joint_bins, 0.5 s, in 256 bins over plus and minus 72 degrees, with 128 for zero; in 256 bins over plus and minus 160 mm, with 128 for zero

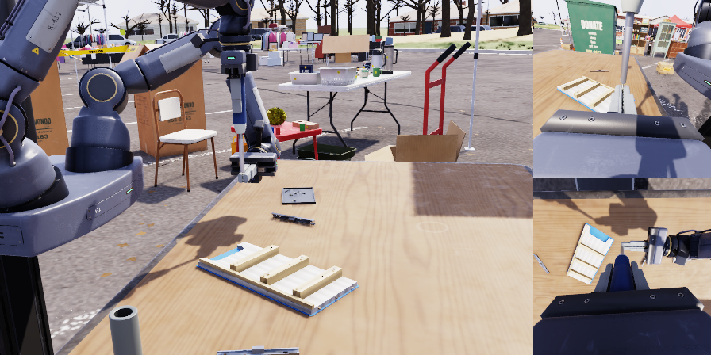R joints -51 50 -6 69 -10 76 45, 423 144 1078, 0 -1 -100, -8 100 -1, 30. L joints 25 59 -9 95 57 85 19, 424 153 910, -1 -100 -8, -100 1 0, 1. Torso joints 554. Base. Camera 738 -965 1231, -22 94 -27, 98 22 -4

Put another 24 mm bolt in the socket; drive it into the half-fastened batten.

121 129 115 129 138 127 180 0 128 128 128 128 128 128 128 38 128 128 128 128
